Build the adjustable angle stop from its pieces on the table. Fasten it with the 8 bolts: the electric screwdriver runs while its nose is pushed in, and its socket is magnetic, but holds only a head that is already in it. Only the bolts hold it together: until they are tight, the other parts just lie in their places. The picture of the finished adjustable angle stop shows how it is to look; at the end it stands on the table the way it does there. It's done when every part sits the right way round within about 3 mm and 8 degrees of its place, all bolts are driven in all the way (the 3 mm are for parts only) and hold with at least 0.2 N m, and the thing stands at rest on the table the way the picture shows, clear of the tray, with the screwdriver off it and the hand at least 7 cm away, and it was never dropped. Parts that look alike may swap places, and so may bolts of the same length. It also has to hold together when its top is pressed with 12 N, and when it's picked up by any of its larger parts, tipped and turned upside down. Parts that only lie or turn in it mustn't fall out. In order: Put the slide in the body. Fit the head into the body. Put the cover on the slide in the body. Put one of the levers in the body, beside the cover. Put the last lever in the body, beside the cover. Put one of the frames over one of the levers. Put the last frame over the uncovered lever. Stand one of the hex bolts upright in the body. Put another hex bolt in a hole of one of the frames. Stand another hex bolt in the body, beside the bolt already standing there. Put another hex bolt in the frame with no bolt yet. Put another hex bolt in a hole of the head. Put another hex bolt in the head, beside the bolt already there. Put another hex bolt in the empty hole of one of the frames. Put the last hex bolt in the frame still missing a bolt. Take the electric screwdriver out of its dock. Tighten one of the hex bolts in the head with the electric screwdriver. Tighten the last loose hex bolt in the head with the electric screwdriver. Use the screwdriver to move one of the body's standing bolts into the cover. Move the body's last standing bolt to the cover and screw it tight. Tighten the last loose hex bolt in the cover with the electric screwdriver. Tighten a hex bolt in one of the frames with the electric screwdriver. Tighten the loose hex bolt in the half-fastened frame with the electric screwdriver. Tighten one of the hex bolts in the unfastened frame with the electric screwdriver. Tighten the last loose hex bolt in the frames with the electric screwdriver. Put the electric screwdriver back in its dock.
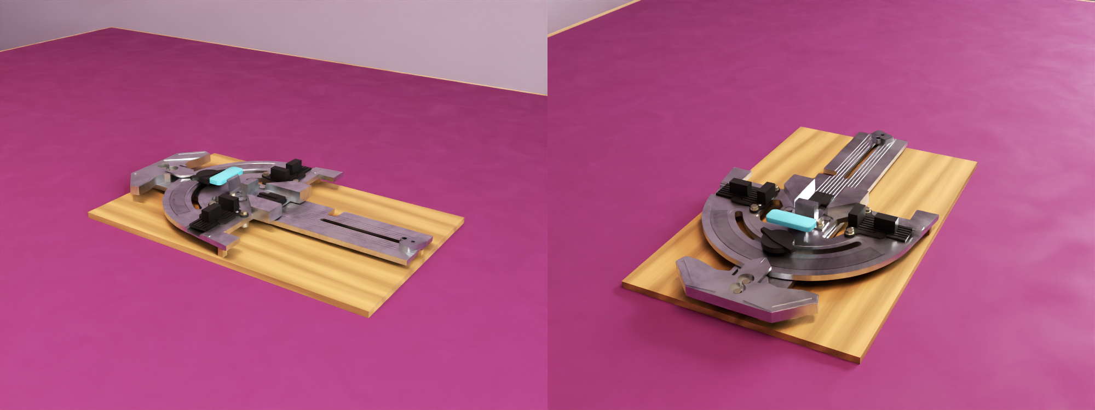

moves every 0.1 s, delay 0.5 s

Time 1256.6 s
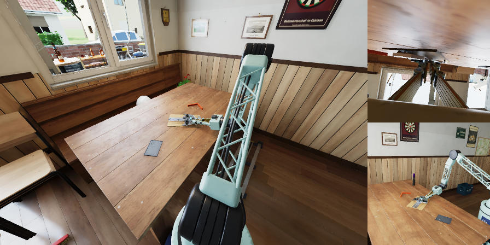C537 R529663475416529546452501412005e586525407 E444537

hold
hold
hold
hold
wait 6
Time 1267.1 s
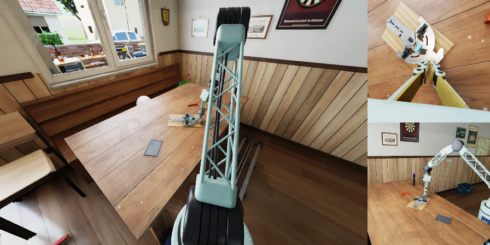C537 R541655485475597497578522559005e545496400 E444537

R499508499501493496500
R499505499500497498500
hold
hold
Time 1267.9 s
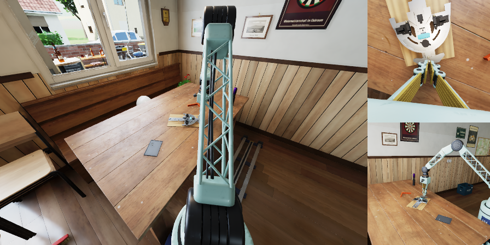C537 R544659487500600498538502593005e535496401 E444537

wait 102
R500501500
R500503500
hold
hold
hold
hold
hold
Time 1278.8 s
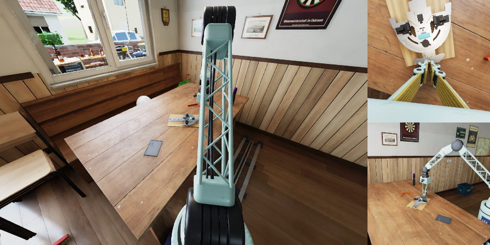C537 R544660487500600498538502592005e535497402 E444537

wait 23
R500500501
hold
hold
hold
hold
hold
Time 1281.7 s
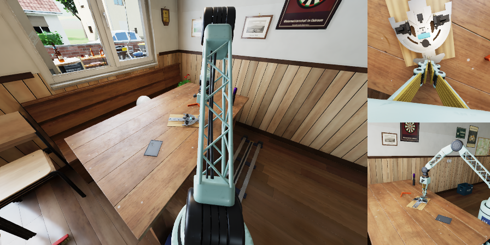C537 R544660488500600498538502592005e535497402 E444537

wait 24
R500501500
R500502500
R500503500
hold
R500502500
R501502500
R501502500
hold
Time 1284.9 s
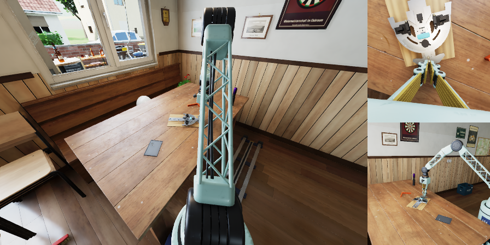C537 R544661488500600498538502592005e535497402 E444537

hold
hold
hold
hold
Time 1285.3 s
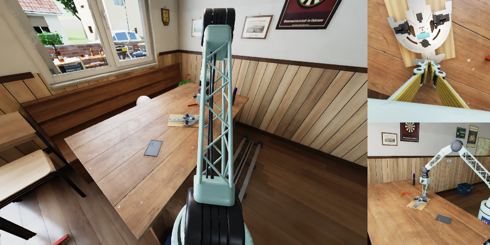C537 R544662488500600498538502592005e536498402 E444537

hold
hold
hold
hold
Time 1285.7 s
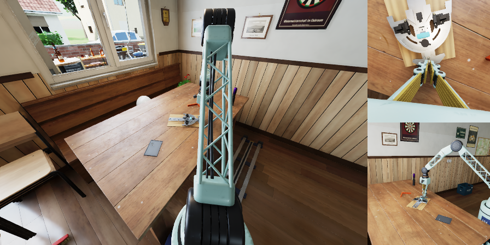C537 R544662488500600498538502592005e536498402 E444537

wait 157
R499500500
hold
hold
hold
hold
hold
hold
hold
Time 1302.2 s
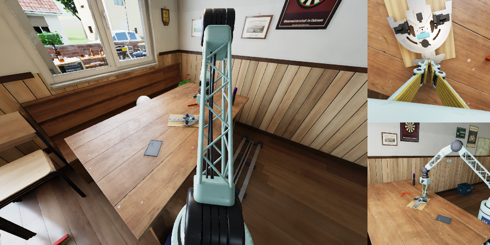C537 R544662488500600498538502592005e535498402 E444537

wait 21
R500500500500500500514
R500500500500500500505
hold
hold
hold
hold
hold
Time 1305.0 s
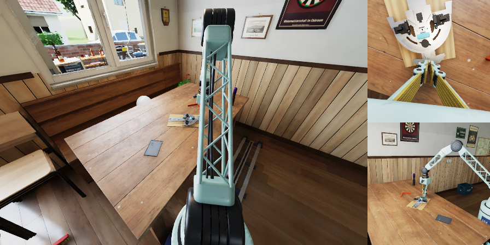C537 R544662488500600498538502592008e535498402 E444537

hold
hold
hold
hold
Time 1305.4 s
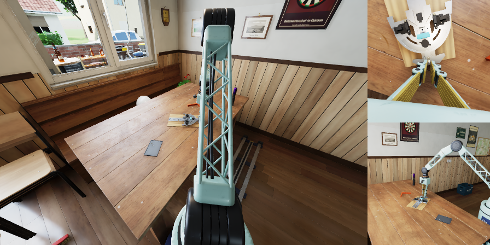C537 R544662488500600498538502592011e536498402 E444537

hold
hold
hold
hold
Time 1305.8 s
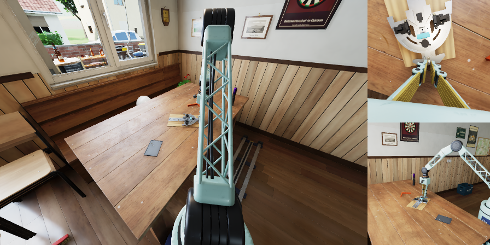C537 R544662488500600498538502592011e535498402 E444537

hold
hold
hold
hold
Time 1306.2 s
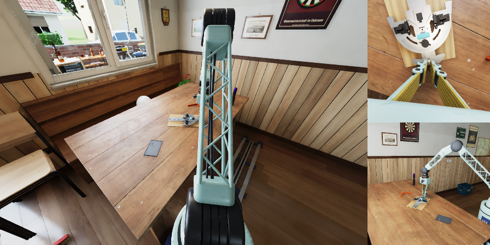C537 R544662488500600498538502592011e535498402 E444537

hold
hold
hold
hold
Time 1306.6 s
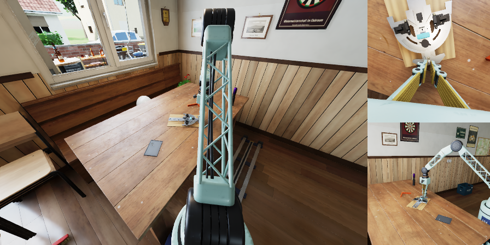C537 R544662488500600498538502592011e535498402 E444537

hold
hold
hold
hold
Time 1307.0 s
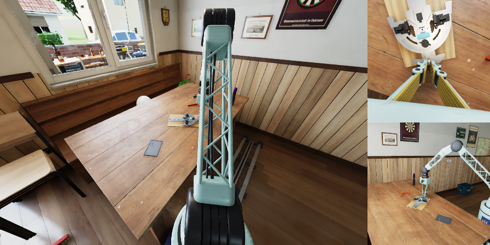C537 R544662488500600498538502592011e535498402 E444537

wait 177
R500497500
R499491500500501500500
R492484496500503500540
R480480488499508501540
R469479479497511501540
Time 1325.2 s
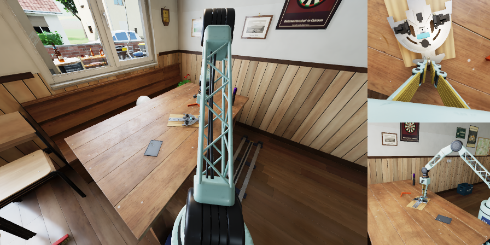C537 R544662488500600498538502592011e535498402 E444537

R464483473495512501540
R461488469494513500528
R461490468494513500500
R460492468493512501500
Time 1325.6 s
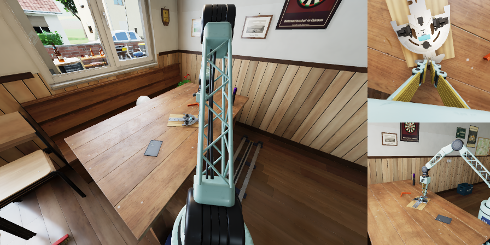C537 R540656485499600498544502590017e533493399 E444537

R461495468492511501500
R460498468492511500500
R460498468492512500500
R459499468491511499500
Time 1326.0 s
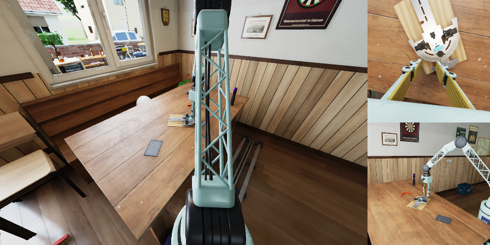C537 R524650472498600493560507580059e524486391 E444537

R459500468491510499500
R458501466492510498500
R458500466492510498500
R457500467492510497500
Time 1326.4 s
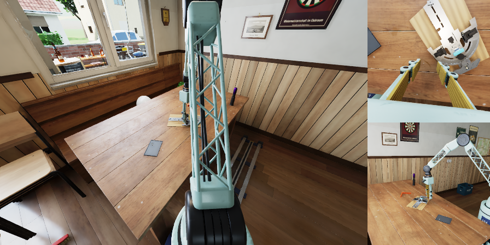C537 R506648458497599484573512567060e515482387 E444537

R460501468492510497500
R461502468492510496500
R461505469492510496500
R459508467492509495500
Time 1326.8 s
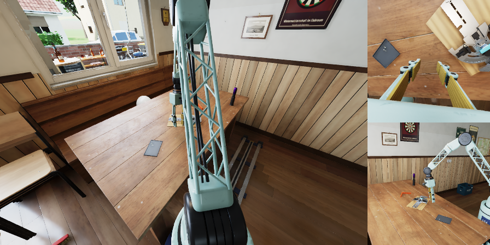C537 R488648444499597475583515553060e504481385 E444537

R459510466492509494500
R460512466493509494500
R464514468493508494500
R468514473494507495500
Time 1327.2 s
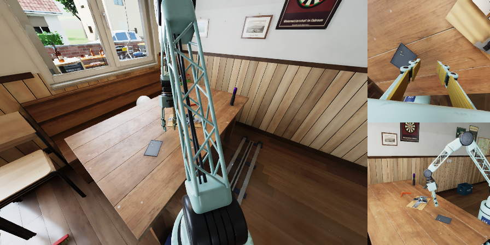C537 R471649430502594466591512539060e493482383 E444537

R473514480495505496500
R480512485496504497500
R486511491497502498500
R493506494498501500500
